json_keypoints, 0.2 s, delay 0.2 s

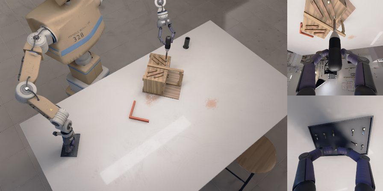R 364 -554 774, 5 -12 -99, -35 93 -13, 7, tips 0 -12 130, 0 12 131. L 567 216 1099, 49 -35 -80, 58 82 -1, 28, tips 0 22 145, 0 -23 146. Base. Camera 996 -780 2135, -28 47 -84, 85 52 0
{"right": {"points": [357.7, -539.7, 893.2, 368.6, -567.1, 776.1, 359.0, -541.8, 772.4], "thumb": [0.0, -12.1, 130.3], "index": [0.0, 11.8, 130.7]}, "left": {"points": [508.1, 258.5, 1195.0, 580.7, 235.8, 1099.1, 553.0, 196.6, 1099.5], "thumb": [0.0, 22.0, 145.4], "index": [0.0, -22.6, 146.2]}, "base": [0.0, 0.0, 0.000]}

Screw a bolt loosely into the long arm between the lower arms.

{"right": {"points": [358.2, -539.4, 888.8, 369.6, -566.7, 771.6, 359.3, -541.2, 768.0], "thumb": [0.0, -12.2, 130.4], "index": [0.0, 12.2, 131.1]}, "left": {"points": [507.8, 258.5, 1195.8, 576.0, 229.6, 1100.0, 557.0, 202.7, 1100.3], "thumb": [0.0, -6.0, 133.3], "index": [0.0, 18.2, 123.3]}, "base": [0.0, -0.1, 0.000]}
